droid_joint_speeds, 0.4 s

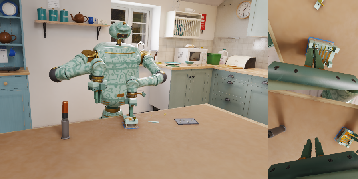R joints 69 57 -52 113 129 -135 -102, 458 -301 180, 0 0 -100, -37 93 -1, 12. L joints 79 -1 -87 79 102 -108 6, 456 -71 62, 1 0 -100, 95 -30 1, 5. Torso joints 278. Base. Camera 1618 -724 549, -84 49 -23, 49 87 4

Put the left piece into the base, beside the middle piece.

[0.00, 0.00, 0.00, 0.00, 0.00, 0.00, 0.00, 0.89, 0.03, -0.02, 0.00, 0.00, 0.04, -0.02, 0.03, 0.93, 0.000, 0.000, 0.000, 0.000]
